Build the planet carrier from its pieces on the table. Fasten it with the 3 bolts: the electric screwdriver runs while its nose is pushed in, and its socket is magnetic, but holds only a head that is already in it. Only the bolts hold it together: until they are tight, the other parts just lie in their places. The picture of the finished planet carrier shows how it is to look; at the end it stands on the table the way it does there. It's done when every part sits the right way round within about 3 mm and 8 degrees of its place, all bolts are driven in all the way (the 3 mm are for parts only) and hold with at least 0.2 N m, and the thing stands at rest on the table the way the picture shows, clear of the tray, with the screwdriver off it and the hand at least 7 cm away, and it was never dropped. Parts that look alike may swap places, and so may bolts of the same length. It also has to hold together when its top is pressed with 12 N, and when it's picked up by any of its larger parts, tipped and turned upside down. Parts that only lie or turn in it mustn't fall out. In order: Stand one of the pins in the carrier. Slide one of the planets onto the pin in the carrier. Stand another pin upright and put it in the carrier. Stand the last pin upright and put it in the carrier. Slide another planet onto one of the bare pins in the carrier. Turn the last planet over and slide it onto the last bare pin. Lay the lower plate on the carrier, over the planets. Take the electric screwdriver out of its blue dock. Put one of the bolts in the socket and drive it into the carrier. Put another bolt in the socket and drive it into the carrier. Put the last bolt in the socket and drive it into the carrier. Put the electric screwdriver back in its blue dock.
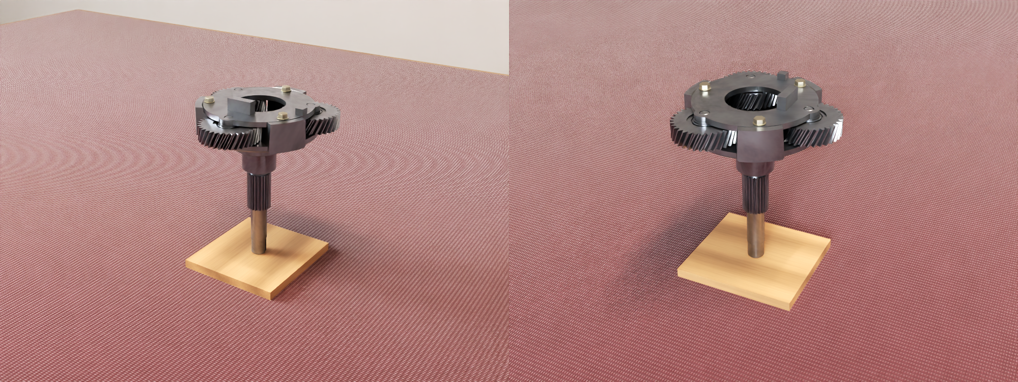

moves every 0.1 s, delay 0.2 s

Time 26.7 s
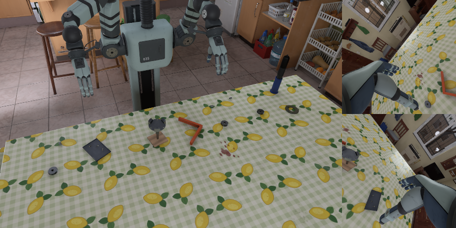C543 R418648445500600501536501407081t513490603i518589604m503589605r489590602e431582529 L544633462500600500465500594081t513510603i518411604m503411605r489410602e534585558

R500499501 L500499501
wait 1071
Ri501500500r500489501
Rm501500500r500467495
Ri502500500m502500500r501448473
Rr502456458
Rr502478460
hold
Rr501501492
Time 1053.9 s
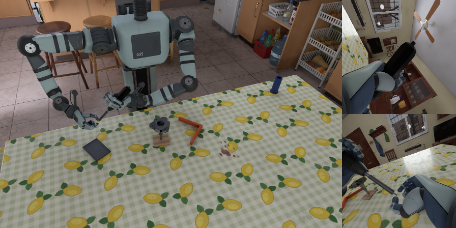C543 R417699446592534518517506402008t514525591i515554591m505536562r492534555e352623484 L435660448426434491489499599000t512453598i518456604m503458603r489458603e524681500

R489495500
R493496500
hold
hold
hold
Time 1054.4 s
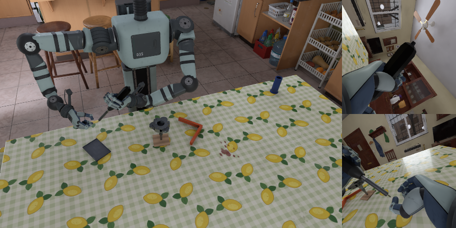C543 R413697445592534518517506402008t514525591i515554591m505536562r492534555e352621483 L435660448426434491489499599000t512453598i518456604m503458603r489458603e524681500

hold
hold
hold
hold
hold
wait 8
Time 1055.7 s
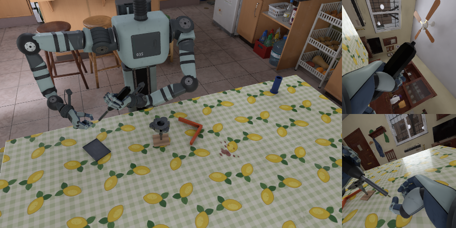C543 R413697445592534518517506402008t514525591i515554591m505536562r492534555e352621483 L435660448426434491489499599000t512453598i518456604m503458603r489458603e524681500

hold
hold
hold
hold
hold
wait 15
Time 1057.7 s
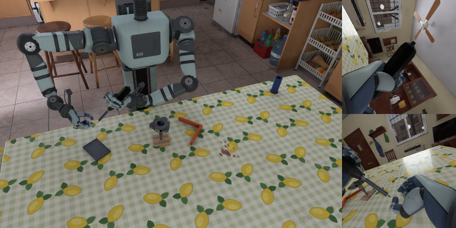C543 R413697445592534518517506402008t514525591i515554591m505536562r492534555e352621483 L435660448426434491489499599000t512453598i518456604m503458603r489458603e524681500

hold
hold
hold
hold
hold
hold
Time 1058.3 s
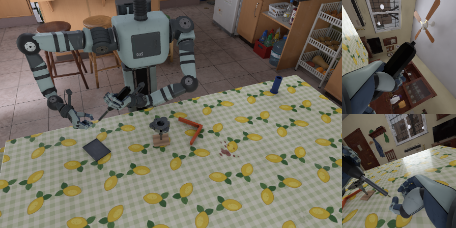C543 R413697445592534518517506402008t514525591i515554591m505536562r492534555e352621483 L435660448426434491489499599000t512453598i518456604m503458603r489458603e524681500

hold
hold
hold
hold
hold
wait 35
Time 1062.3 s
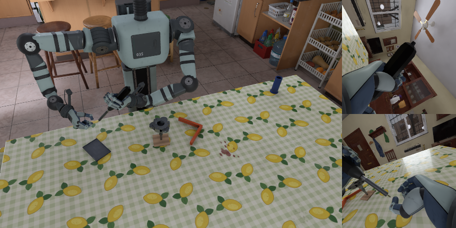C543 R413697445592534518517506402008t514525591i515554591m505536562r492534555e352621483 L435660448426434491489499599000t512453598i518456604m503458603r489458603e524681500

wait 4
R502499501 Lt510490495i499511495m500502499r500502499
R507498498499497502500 Lt511482488i499517491m501505498r501503498
R514497493499494503500
R524494486498491505500 Lt511482488r501503499
R532493481497489506500 Lr500501500
R539491479497488507500
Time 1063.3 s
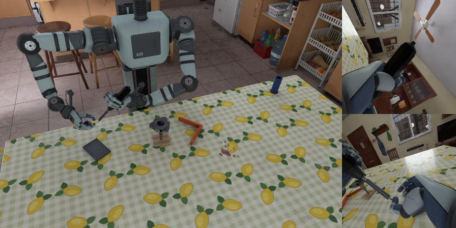C543 R418697442589538524524505403008t514525591i515554591m505536562r492534555e354620482 L435660448426434491489499599000t512452598i518457603m504458603r490460601e524681500

R541491479497488507500 L502498501500500499500r500501499
R543491480497488506500 L506495502499501497500
R544491481497489504500 L513492503499502495500
R548491483497490502500 L523488503498503492500
R550491485497491501500 L531485503497505488500r500500501
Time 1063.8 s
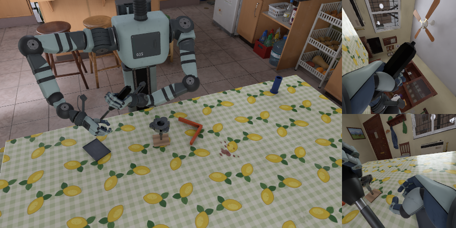C543 R440693431577549541545504411008t514525591i515554591m505536562r492534555e362619471 L438658449423436492490500600000t512451597i518457603m504458603r490460601e528678499

R551490486498492500500 L538482503496506486500t511482487m500505497
R548490488499494499500 L541480504496506485500r500501500
R544493490499495498500 L541480505496506484500r500503499
R537495492500496497500 L540480505497506484500
R527496494500498497500 L540479504497506485500t512483488
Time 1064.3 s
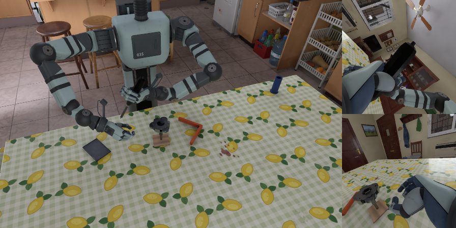C543 R465689424571549550557501418008t514525591i515554591m505536562r492534555e380620457 L457650451410457503500506600000t512451597i518457603m504458603r489459602e556656499

R516497496 L539481504496506485500r500499500
R507498499500500499500 L536484504496506486500
L529489504497505488500
L520498503498503492500r501502499
L511507502499502495500
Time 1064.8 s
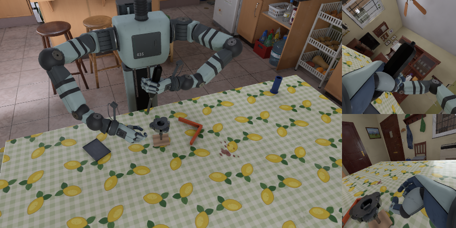C543 R474688422571547552559500419008t514525591i515554591m505536562r492534555e386622453 L476643453403481514513510599000t512451597i518457603m504459603r489458602e573633512

L505513501
L502513500
L500510501
L499506502
hold
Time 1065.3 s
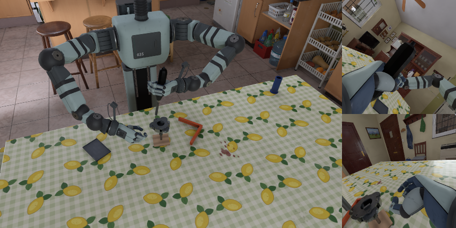C543 R474688422571547552559500419008t514525591i515554591m505536562r492534555e386622453 L479649453402485516515510598000t512451597i518457603m504459603r490459601e574634513

Lt513482487
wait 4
Lr500501500
hold
hold
hold
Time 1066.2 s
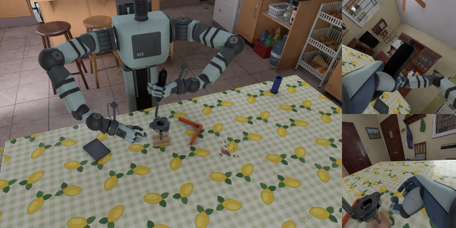C543 R474688422571547552559500419008t514525591i515554591m505536562r492534555e386622453 L479649453402485516515510598000t512451597i518457603m504459603r490459602e574634513

hold
hold
hold
hold
hold
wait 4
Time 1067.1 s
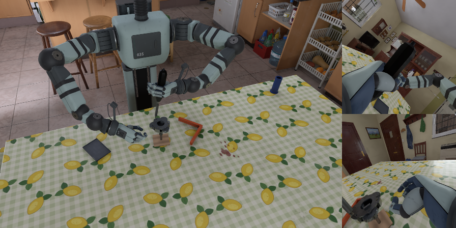C543 R474688422571547552559500419008t514525591i515554591m505536562r492534555e386622453 L479649453402485516515510598000t512451597i518457603m504459603r489459602e574634513

hold
hold
hold
hold
hold
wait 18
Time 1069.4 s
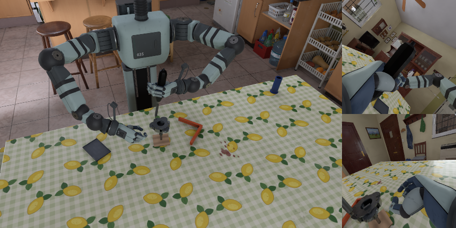C543 R474688422571547552559500419008t514525591i515554591m505536562r492534555e386622453 L479649453402485516515510598000t512451597i518457603m504459603r489459602e574634513

hold
hold
hold
hold
hold
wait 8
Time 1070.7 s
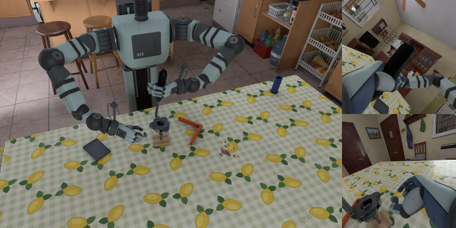C543 R474688422571547552559500419008t514525591i515554591m505536562r492534555e386622453 L479649453402485516515510598000t512451597i518457603m504459603r489459602e574634513

hold
hold
hold
hold
hold
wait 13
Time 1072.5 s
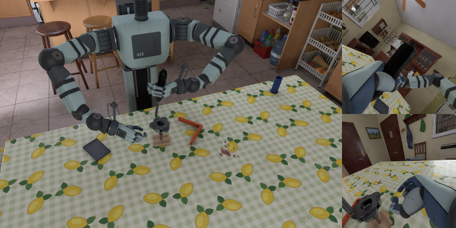C543 R474688422571547552559500419008t514525591i515554591m505536562r492534555e386622453 L479649453402485516515510598000t512451597i518457603m504459603r489459602e574634513

hold
hold
hold
hold
hold
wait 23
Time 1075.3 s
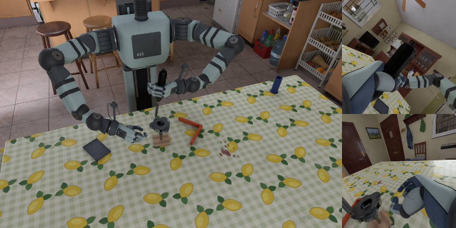C543 R474688422571547552559500419008t514525591i515554591m505536562r492534555e386622453 L479649453402485516515510598000t512451597i518457603m504459603r489459602e574634513

hold
hold
hold
hold
hold
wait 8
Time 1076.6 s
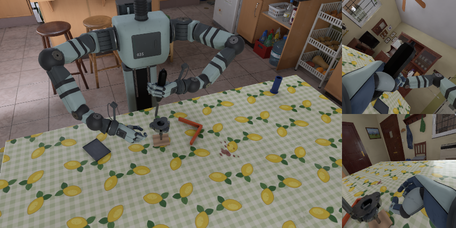C543 R474688422571547552559500419008t514525591i515554591m505536562r492534555e386622453 L479649453402485516515510598000t512451597i518457603m504459603r489459602e574634513

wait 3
L500499501
L501500501
L502502500
L502503500
L501502501
L501501501
hold
L500500501
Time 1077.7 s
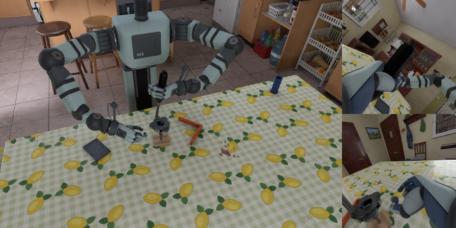C543 R474688422571547552559500419008t514525591i515554591m505536562r492534555e386622453 L479651453402485516515510598000t512451597i518457603m504459603r489459602e574636513

hold
L500500502
L500500502
hold
hold
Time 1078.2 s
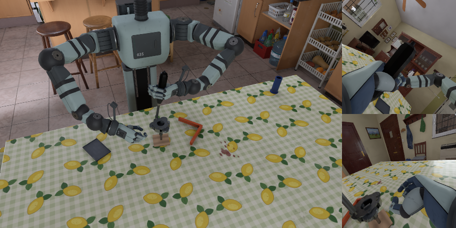C543 R474688422571547552559500419008t514525591i515554591m505536562r492534555e386622453 L479652453402485516515510598000t512451597i518457603m504459603r489459602e574636512

L500499501
L500500501
hold
hold
hold
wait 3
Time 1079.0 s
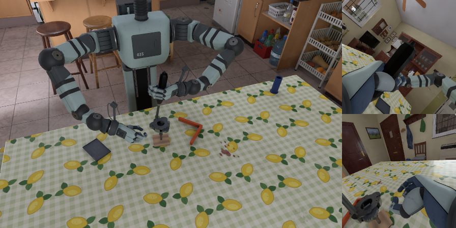C543 R474688422571547552559500419008t514525591i515554591m505536562r492534555e386622453 L479652452402485516515510598000t512451597i518457603m504459603r489459601e574636512

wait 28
Lr500502499
hold
hold
Lr500501500
hold
hold
hold
hold
hold
hold
hold
hold
hold
hold
hold
hold
hold
L500498502
hold
L501498502
hold
L502499503
hold
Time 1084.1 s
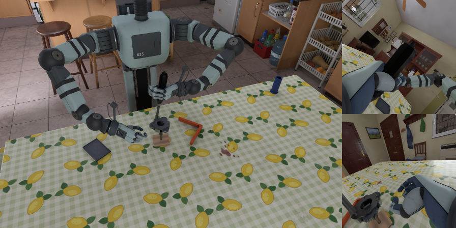C543 R474688422571547552559500419008t514525591i515554591m505536562r492534555e386622453 L480652453402485516515510598000t512451597i518457603m504459603r489459602e574636513

L501500502
L501500502
hold
L502499503
hold
